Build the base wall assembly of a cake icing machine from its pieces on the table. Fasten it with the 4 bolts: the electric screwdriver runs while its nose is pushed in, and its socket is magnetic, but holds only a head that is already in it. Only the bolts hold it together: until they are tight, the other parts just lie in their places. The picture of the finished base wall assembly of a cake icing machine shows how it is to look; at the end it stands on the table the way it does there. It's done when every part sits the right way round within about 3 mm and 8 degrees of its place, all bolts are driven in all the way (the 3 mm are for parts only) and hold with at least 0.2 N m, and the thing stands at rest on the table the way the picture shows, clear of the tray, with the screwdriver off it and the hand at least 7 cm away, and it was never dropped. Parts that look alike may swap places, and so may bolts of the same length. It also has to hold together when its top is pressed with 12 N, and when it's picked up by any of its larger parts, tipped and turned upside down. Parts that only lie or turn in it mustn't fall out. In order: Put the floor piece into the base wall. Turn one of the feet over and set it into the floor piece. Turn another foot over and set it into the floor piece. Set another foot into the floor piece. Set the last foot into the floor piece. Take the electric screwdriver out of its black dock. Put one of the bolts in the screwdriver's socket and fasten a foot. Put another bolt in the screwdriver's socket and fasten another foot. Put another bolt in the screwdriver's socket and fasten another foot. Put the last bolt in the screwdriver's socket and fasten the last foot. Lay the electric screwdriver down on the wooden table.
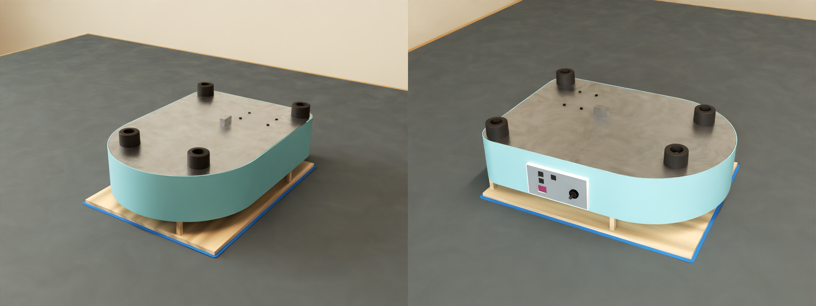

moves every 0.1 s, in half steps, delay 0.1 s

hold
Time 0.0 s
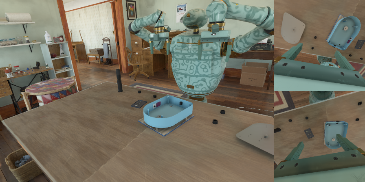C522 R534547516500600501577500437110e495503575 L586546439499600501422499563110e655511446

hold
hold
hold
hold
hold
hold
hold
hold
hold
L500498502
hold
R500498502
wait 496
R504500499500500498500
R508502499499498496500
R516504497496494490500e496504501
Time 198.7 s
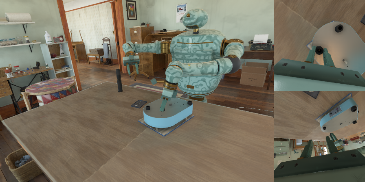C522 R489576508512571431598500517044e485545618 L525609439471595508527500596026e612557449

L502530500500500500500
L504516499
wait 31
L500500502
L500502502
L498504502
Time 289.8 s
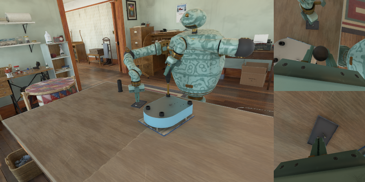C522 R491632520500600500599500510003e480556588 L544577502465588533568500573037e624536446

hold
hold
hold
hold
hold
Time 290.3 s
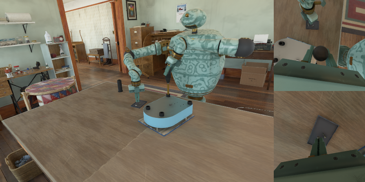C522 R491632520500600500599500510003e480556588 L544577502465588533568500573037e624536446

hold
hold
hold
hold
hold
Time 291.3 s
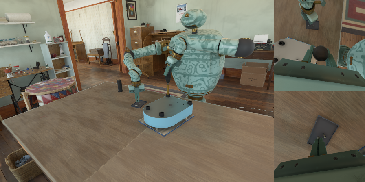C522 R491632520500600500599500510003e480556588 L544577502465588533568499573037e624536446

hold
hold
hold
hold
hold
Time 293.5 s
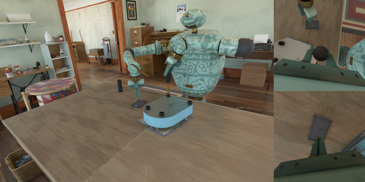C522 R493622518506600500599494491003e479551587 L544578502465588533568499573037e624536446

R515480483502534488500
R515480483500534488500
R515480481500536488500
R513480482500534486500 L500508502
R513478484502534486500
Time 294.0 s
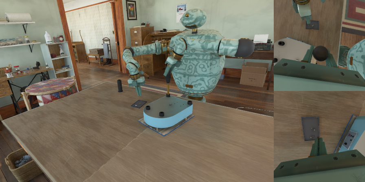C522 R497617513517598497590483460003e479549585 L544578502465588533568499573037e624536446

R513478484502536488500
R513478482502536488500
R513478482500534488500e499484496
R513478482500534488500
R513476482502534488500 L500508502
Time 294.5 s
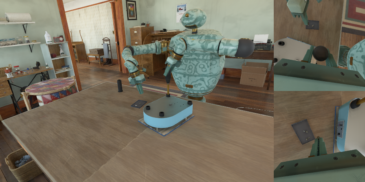C522 R501611508527596491570474434003e479546584 L544578502465588533568499573037e623536446

R511474480502534486500
R509474478500534486500
R509474478500536488500 L500510502
R511474478500536488500
R511474478500534488500
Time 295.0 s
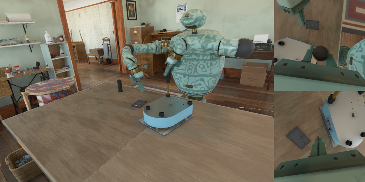C522 R504604503534592482542468415003e479543584 L544578502465588533568499573037e624536446

R508474476502534488500
R506474477502534488500
R506472475500536486500
R506470477500536488500
R508470476502534488500
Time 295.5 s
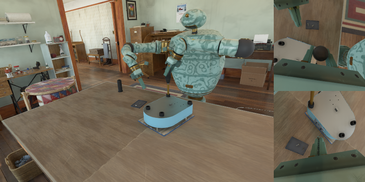C522 R506597496538588472509466406003e480540583 L544578502465588533568499573037e624536446

R508470476502534488500
R506470475500534488500
R504470477500534488500
R504470477500536486500
R504472477500532488500
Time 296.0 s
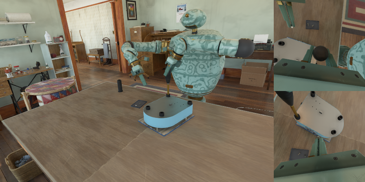C522 R508589490537585461475469408003e480537583 L544578502465588533568499573037e624536446

R505476479501526492500
R504482485501518494500
hold
R500498498
hold
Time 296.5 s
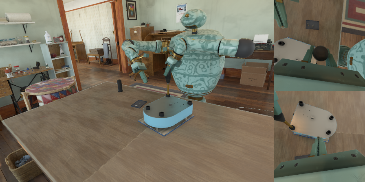C522 R509585486535583456458471414003e480535582 L544578502465588533568499573037e624536446

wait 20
L500508502
R500500498497504496500 L500496502
R497502496495508493500 L500478502
R495502495492510487500 L503454504
R495502493489512484500 L505430503
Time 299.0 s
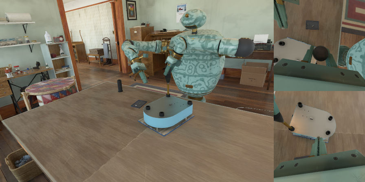C522 R509585485536580452454471416003e480536584 L544575502466588533568499573037e623533446

R497502494489510486500 L506424499499506504500
R499504496492508489500 L503432493495512509500
L503454483490520516500
L503472479489524520500
L505482479489526522500
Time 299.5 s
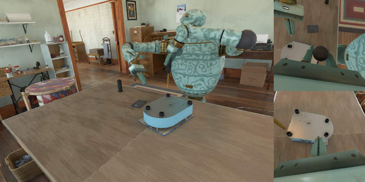C522 R508586484540573445445471422003e479540586 L544560500462587533575508565037e627529446

L505484481489528522500
L505484483488528522500
L505484483488528522500
L505484483489528522500
L507486483489528522500
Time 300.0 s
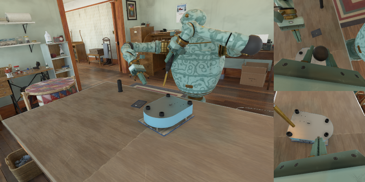C522 R508586484540573445445471422003e479540586 L545556495453581535585531542037e632536443

L507486483488526522500
L508486485488526522500
L508486485488528522500
L507488483489528522500
L507488483489528522500
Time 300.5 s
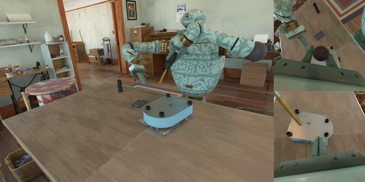C522 R508586484540573445445471421003e479540586 L547552490447575539584552516037e637543442

L508488485489526522500
L508488487488526522500
L508490487488528522500
L508490487488528522500
R500498500 L504494485489526520500
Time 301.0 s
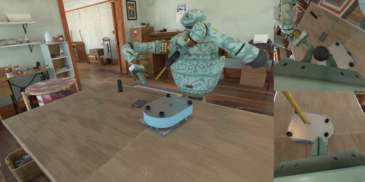C522 R508586484540573445445471421003e479540586 L549550485443568546573568489037e640551441

L490506489490520516500
L477518494494514511500
L471522499497508507500
L476518502
L488510502
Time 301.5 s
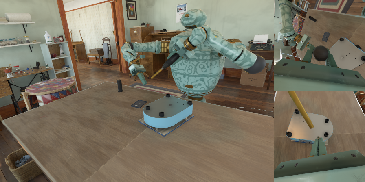C522 R508586484540573445445471421003e479540586 L545553483443565550563574475037e637556442

hold
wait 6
L500496502500500502500
hold
hold
hold
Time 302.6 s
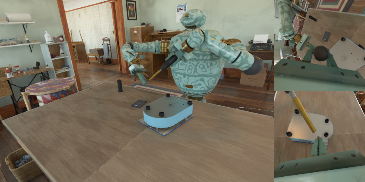C522 R508586484540573445445471421003e479540586 L543555483442565550562574475037e635557443

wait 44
L500498500504498499500
L494500501514488500500
L490502502522482500500
L488502500524478500500
L490504500526478500500
L490504502526478500500
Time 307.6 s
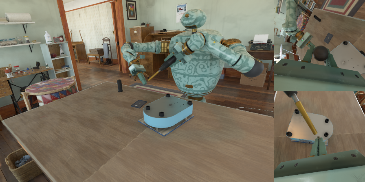C522 R508586484540573445445471421003e479540586 L541556483436557551565576496037e638562443

L490504504524482500500
L492502503514488500500
L494502501
hold
L500498498
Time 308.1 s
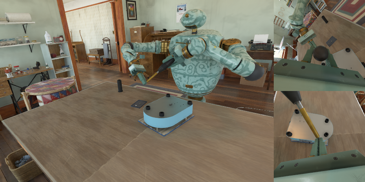C522 R508586484540573445445471421003e479540586 L538557483430551551565575514037e639565444

L500496498
R502496502 L499496496
R502496502496496503500 L498498498
R502498500493492507500
R502498500490486512500
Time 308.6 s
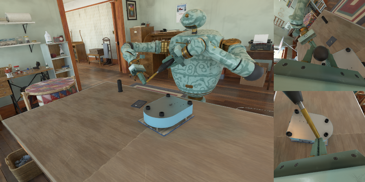C522 R507585483540573444447469421003e479540586 L538557483431551552565575514037e638565444

R502496500488484514500e500500502 L500500500
R500496500488484514500
R502496500490488512500 L500500502
hold
L500500502
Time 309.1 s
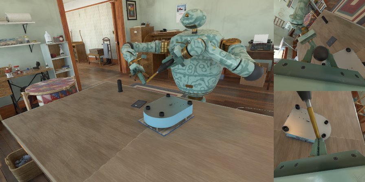C522 R507585483538572442461456419003e479540587 L538557483431550552565575514037e638565444

R502496502500498500500
hold
hold
hold
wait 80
R504496501500500498514
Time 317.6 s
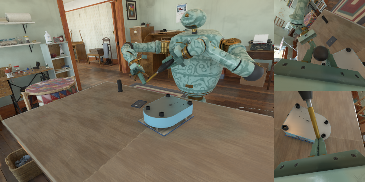C522 R507585483538573442461456419003e479540587 L538558483431550551565575514037e639565444

R504498501500500498512
L502496502
hold
hold
R497492507 L502496502
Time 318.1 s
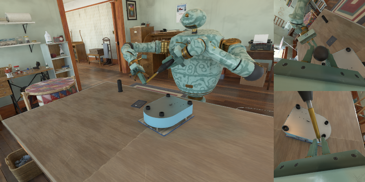C522 R507585483538572442461456419015e479541587 L538558483431551551565575514037e639565444

R490482514500500500497
R488476524498494502507 L509492503
R487478533495486505500 L516484501
R493490532493478509500 L519480493502496498500
R498508525492470512500 L515480479505488491500
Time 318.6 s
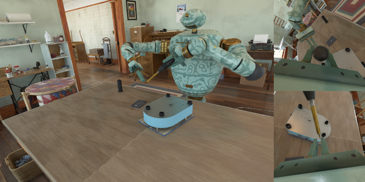C522 R505581488540572443467453418012e479541592 L540556483430551551565575514037e641564443

R503522520490466512500 L503486469510480486500
R503526518488466512500 L490494463511474482500
R503524518488466512500 L483500460511472482500
R503522520490466512500 L481500459511472482500
R503522518490466512500 L481502457513472482500
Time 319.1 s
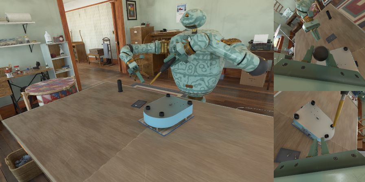C522 R505587493549571450499443418012e479546594 L538555474429558541570562534037e640556442

R503524518490466512500 L483500458511472480500
R503522518488464514500 L484500462511472480500
R501522520488464514500 L484500464511472482500
R501522520490466512500 L484504462511472482500
R501522518490466512500 L484504462511472480500
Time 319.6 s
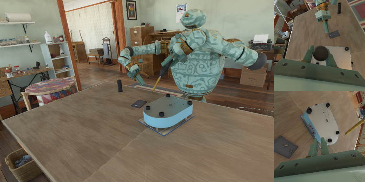C522 R505593498555573459531437429012e479551593 L534556463432567530569544558037e636549442

R501522516490466512500e501504492 L484502464513472480500
R501520516490466514500 L484500464513472482500
R501520516490466514500 L486500462511474482500
R500520514490466512500 L486502462511474480500
R498522514490466512500 L484502464511472480500
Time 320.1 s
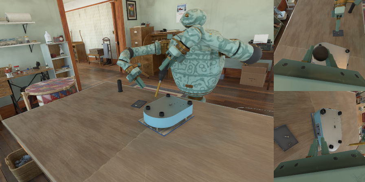C522 R505599502557576468556436447012e479552591 L529557454438575523559526576037e631543443

R498520512488466514500 L484502464511472482500
R498520512488466514500 L486500464511472482500
R498518512490466512500 L488500464511472480500
R496520513490464512500 L488506467509474482500
R496520513488466514500 L491518473508476485500
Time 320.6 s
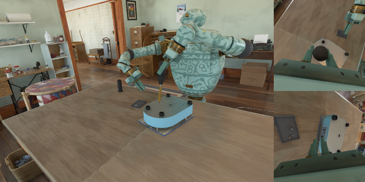C522 R504605505557580480577440478012e480556588 L525559443450585517539505592037e619535448

R496520513488466514500 L495530481506484489500
R496518513490466514500 L499538492
R494518511490466512500 L502538498
R494516511490466512500 L502528502
R494516511490466514500 L503516504
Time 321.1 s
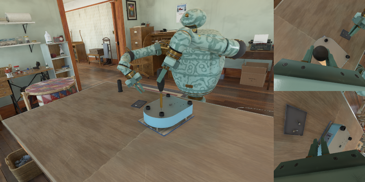C522 R502610508553584488585448507012e480558587 L523567440454587516530499595037e617538449

R493516509488466514500 L503504504
R493518509488466514500
R494518511490466514500
R493516509490466512500
R493516507488466512500
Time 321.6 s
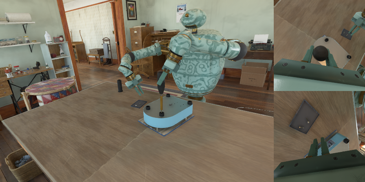C522 R500615511544590495583462541012e481560586 L524570440454587516530499595037e617539449

R493516507488466512500
R493514507490466514500
R491512506490466514500
R489514506488466514500
R489514506488466512500
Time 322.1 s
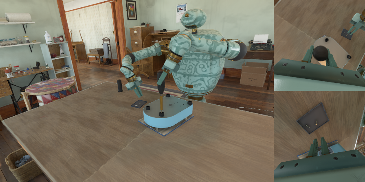C522 R497619512535594498570475567012e481562585 L524570440454587516530499595037e617539449

R489512506490466512500
R490512504490466514500
R490514504488466514500
R488512504488466512500e499504506
R486512502488466512500
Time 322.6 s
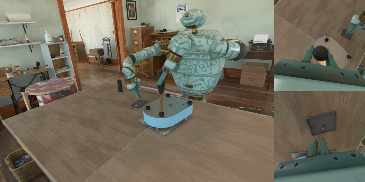C522 R494623513524597497545492589012e481565587 L524570440454587516530499595037e617539449

R490522502490470512500
R494540503493480509500
R498546502497490505500
R500540502
R500524500
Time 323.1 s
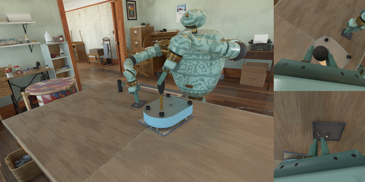C522 R492632513518598495527500596012e483570588 L524570440454587516530499595037e617539448

hold
hold
hold
hold
hold
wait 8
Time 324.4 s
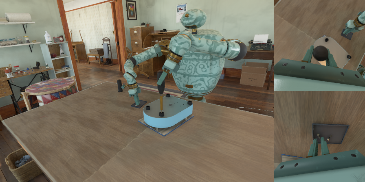C522 R492634513517598495527500596012e483570588 L524570440454587516530499595037e617539448

hold
hold
hold
hold
hold
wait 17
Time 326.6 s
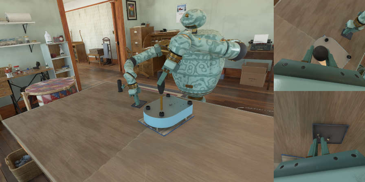C522 R492634513517598495527500596012e483570588 L524570440454587516530499595037e617539448

hold
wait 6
L502498502
L503500504
L502504502
L502506502
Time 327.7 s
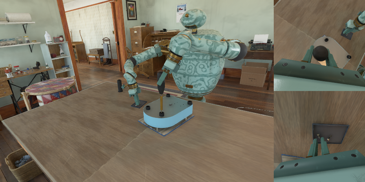C522 R492634513517598495527500596012e483570588 L524570440454587516530499595037e617540448

L502506502
L502504502
L502504502
L502502502
L502502502
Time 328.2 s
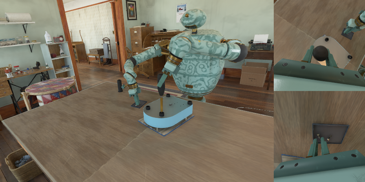C522 R492634513517598495527500596012e483570588 L524573440454587516530499595037e618541448

hold
L502502502
L502502500
L502502500
L502502500
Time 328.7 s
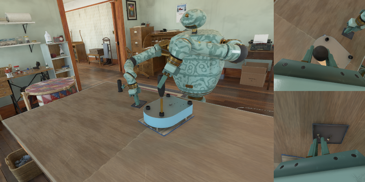C522 R492634513517598495527500596012e483570588 L524574440454587516530499595037e618542448

L502502502
L502502502
L502502502
hold
L500498502
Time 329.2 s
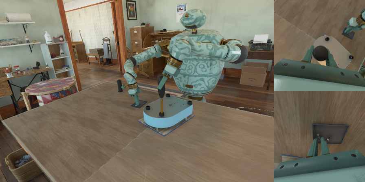C522 R492634513517598495527500596012e483570588 L524575440454587516530499595037e618543448

hold
hold
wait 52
R500500502
R500504502500498500500 L502502500
R500508502 L500506500e500498500
